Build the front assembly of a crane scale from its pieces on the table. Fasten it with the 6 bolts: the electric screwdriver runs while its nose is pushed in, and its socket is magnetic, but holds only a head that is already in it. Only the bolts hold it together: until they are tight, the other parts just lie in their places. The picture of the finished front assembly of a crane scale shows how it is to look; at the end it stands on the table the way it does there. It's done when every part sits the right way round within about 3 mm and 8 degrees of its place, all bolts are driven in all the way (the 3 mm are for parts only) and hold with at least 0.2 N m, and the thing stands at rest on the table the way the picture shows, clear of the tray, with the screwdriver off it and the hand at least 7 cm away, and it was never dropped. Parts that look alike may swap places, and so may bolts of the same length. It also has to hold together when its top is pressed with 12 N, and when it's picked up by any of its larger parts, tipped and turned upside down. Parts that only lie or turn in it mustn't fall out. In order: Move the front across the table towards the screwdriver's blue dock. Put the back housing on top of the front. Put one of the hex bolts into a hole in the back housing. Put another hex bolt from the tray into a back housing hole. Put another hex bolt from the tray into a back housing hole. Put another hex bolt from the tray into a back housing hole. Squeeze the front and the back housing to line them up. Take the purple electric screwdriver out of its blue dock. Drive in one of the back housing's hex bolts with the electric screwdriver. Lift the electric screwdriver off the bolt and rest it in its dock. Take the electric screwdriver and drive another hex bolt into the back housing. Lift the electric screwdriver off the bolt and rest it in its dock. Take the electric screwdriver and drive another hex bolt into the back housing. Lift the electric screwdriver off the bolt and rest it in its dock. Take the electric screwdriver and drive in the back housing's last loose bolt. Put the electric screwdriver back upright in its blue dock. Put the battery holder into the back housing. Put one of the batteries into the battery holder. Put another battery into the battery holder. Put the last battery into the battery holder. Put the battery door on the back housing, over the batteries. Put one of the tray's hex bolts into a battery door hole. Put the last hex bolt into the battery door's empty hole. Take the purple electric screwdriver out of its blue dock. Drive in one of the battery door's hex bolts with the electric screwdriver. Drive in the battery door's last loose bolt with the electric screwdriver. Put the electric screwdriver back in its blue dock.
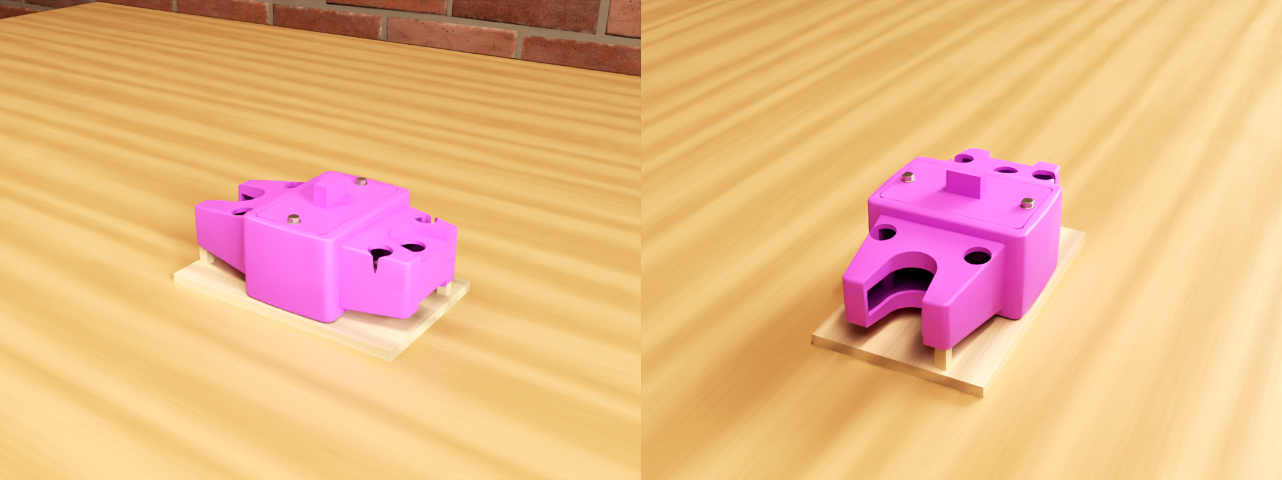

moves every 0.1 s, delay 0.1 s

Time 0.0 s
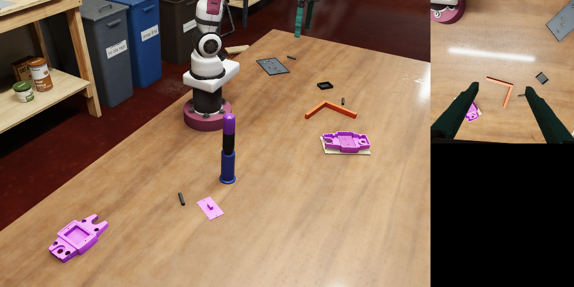C538 R578627563499600501550500587080

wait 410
R501501498
R503503492500498500500
R505506484500496500500
R508511474500494500500
R512516466500492500500
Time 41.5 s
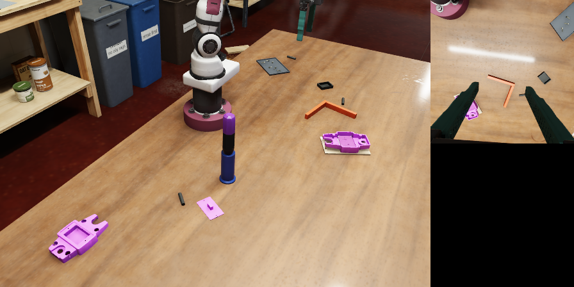C538 R579628558499600501546499589080

R514521460499491500500
R515524457499490500500
R515527456499490499500
R515529457499490499500
R515530458499490499500
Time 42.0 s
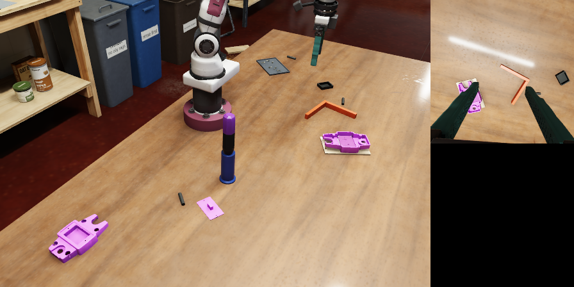C538 R586641537498600502530499595080

R515531459499491499500
R515533460498491499500
R515534461498491499500
R514535462499491499500
R513536463499491499500
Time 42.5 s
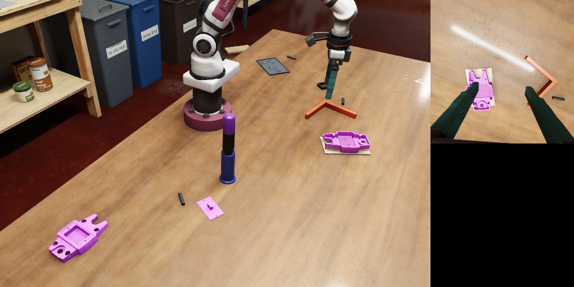C538 R594658516498600502513498599080

R512538464499492499500
R511539468498493499500
R509538477498495499500
R506535486499496499500
R503527493
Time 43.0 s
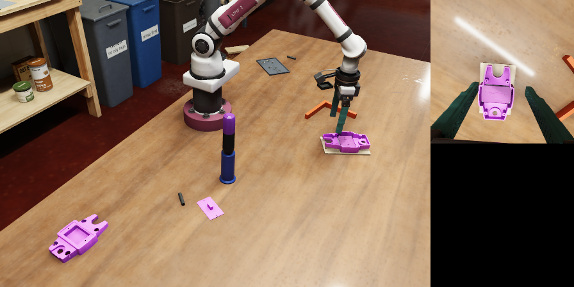C538 R599678501498600501501499600080

R501518497
hold
R500502500
hold
hold
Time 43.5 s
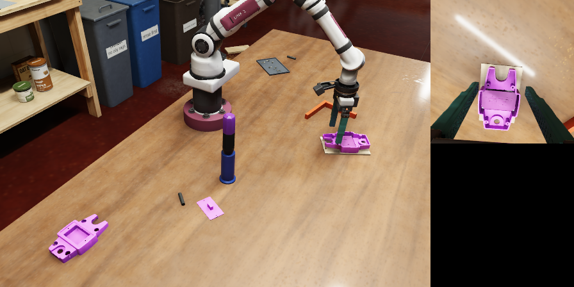C538 R599685500498600501500499600080

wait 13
R500501500
R501506499
R501510498
R500512498
R500513498
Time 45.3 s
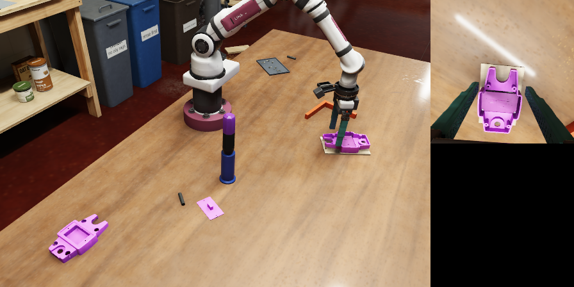C538 R599687499498600501500499600080

R500512499
R500509500
R500504500
hold
hold
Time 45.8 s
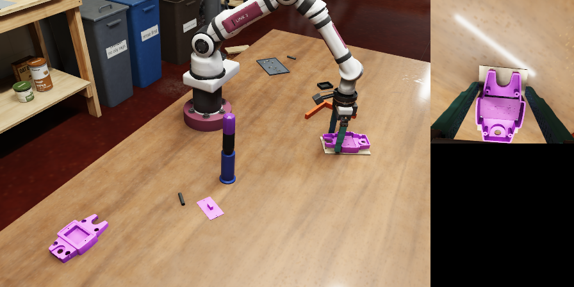C538 R599692499499600501500499600080

R500500500500501500494
hold
R500500500500500500494
hold
R500500500500500500494
hold
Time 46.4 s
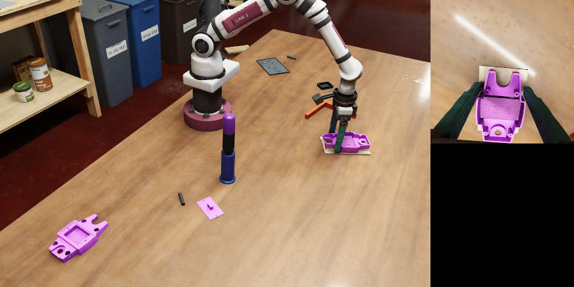C538 R599692499499600501500499600074

R500500500500500500494
R500500500500500500494
R500500500500500500494
hold
hold
R500500500500500500494
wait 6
R499496500
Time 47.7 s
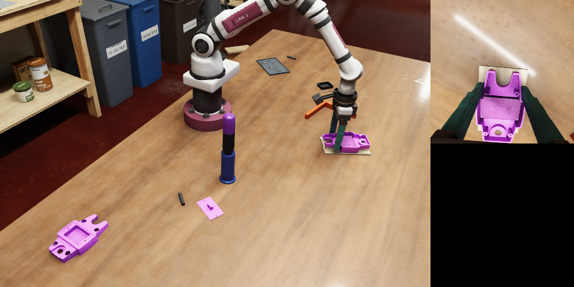C538 R599692499499600501500499600063

R499490499500499500500
R496487496500495500500
R492489492500491500500
R488492488500488501500
R487494485500485501500
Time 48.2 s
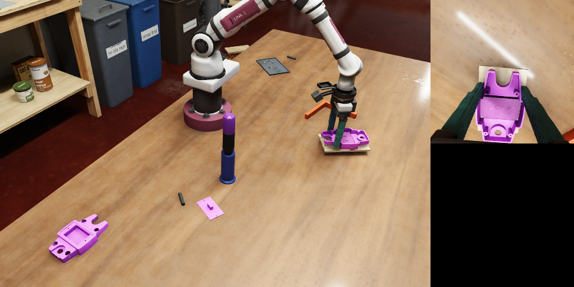C538 R597687497499600501491499600063

R485496484500483500500
R485497484499483500500
R485498484499483500500
R485500484500483500500
R486501484500483500500
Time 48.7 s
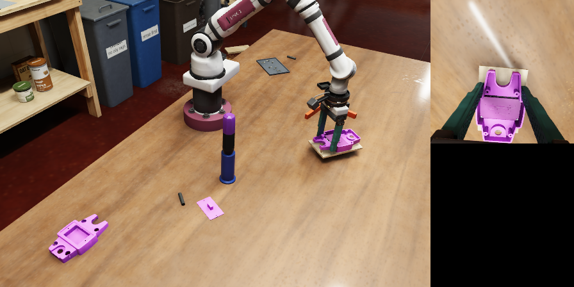C538 R588686489498600501461499592063

R486501484499483500500
R486502484499484500500
R486503485500484500500
R488506487500486500500
R491509490500490500500
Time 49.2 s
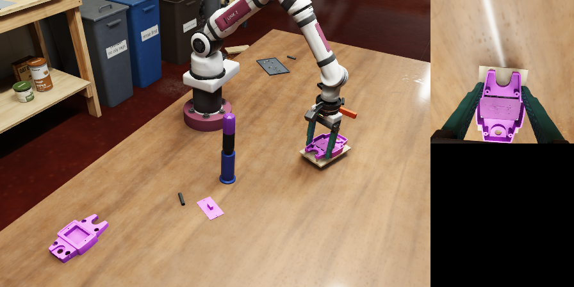C538 R579687481498600500435499576063

R495511494500495500500
R498510498500498500500
R500507500
hold
hold
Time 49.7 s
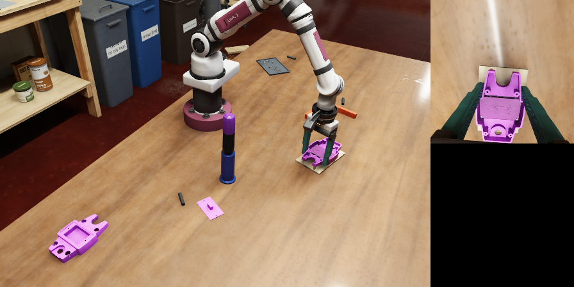C538 R577692478498600500429499571063

hold
hold
R500500500500500500515
hold
hold
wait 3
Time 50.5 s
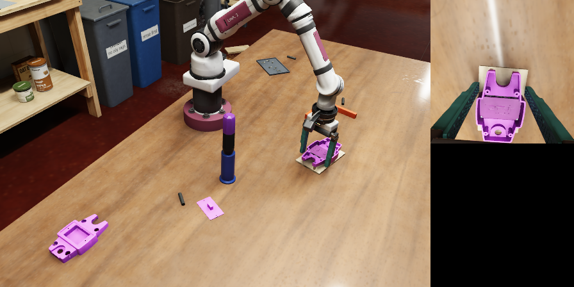C538 R577692478498600500429499571078

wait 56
R500494500
R500486500
R498476496500502500500
R497470491499505500495
R494474483499510499500
R490484474499515499491
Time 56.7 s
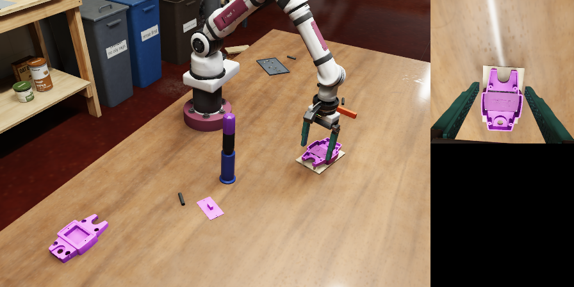C538 R577683477499600499432499573078

R487491469499517499500
R485494468499518499496
R484495468499518499500
R483495468498518500496
R482495469498518500500
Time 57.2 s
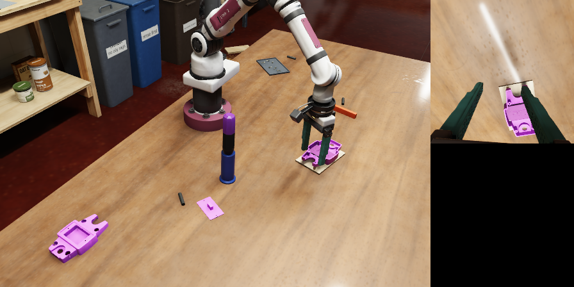C538 R570677461501600498457502590065

R481496469498518499496
R479496469498518499500
R478496470498518499496
R477496471498518499500
R475496471498518499496
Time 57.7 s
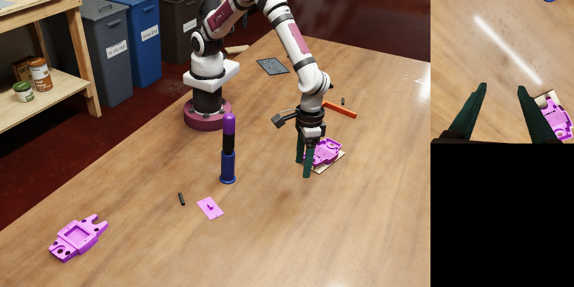C538 R560675445502600496489505599053

R474496472498518499500
R473496473498518499496
R472497474498518499500
R471497474498518499496
R469497475498518499500
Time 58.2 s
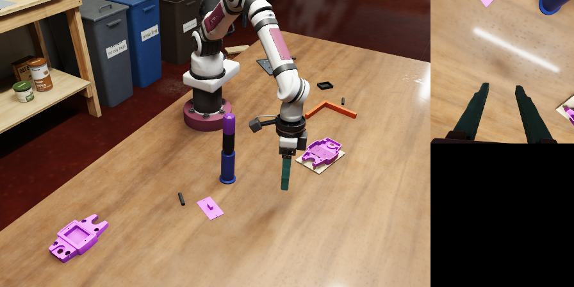C538 R547673430502600493523507597045

R468497476498518499496
R467498478498518500500
R466498479498518500496
R464498479498518499500
R464499479498518499496
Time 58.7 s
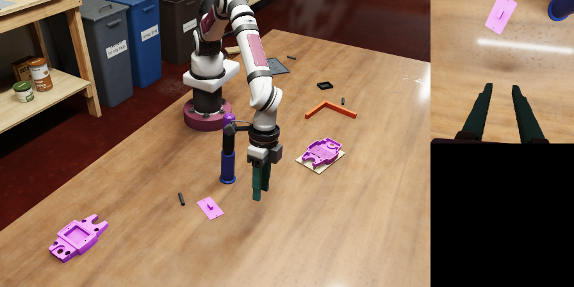C538 R530671417501599489554508584033

R463499480498518499500
R462500482498518499496
R461500484498518499500
R460500485498518500496
R459499486498518500500
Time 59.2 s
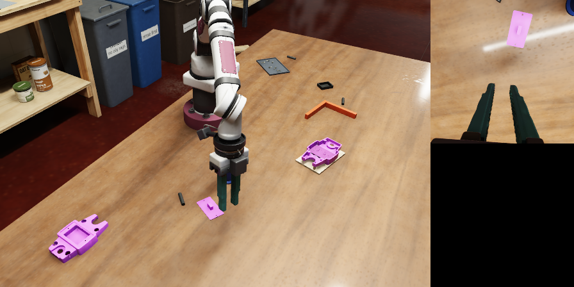C538 R510671406500599486579508561025

R459499487498518499500
R458500489498517499500
R457500490497517499500
R456501491497518499500
R455501492498518500503
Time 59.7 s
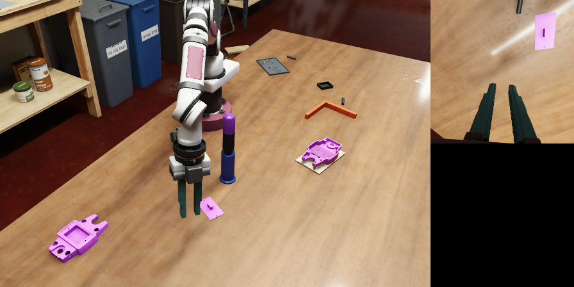C538 R488670399498599484594508532021

R454501494498518500500
R454501496497518499500
R454501498497518499496
R454502499497518500500
R453502501498518500500
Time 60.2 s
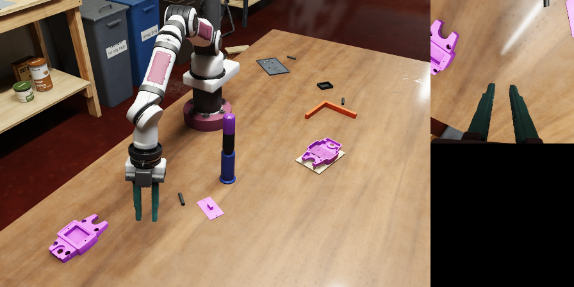C538 R463671396494598481600506499021

R453502503498518499500
R452502505497518499500
R452503507497518500500
R452503509497518500500
R453504510497517500500
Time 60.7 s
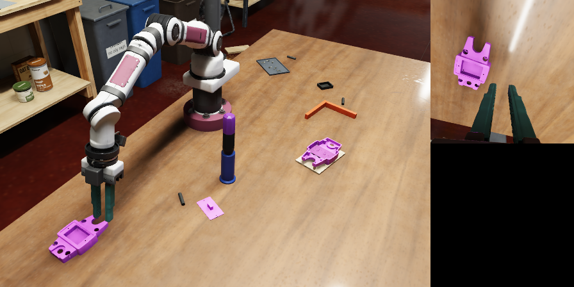C538 R437672398489597480594503466020

R460511509498515500500
R469521507498511500500
R481523504499507500500
R492518502
R498510500
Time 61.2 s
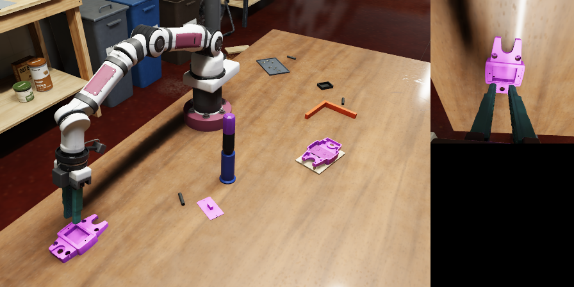C538 R418679402486597479583500445020

hold
hold
hold
R500500500
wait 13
R501503499
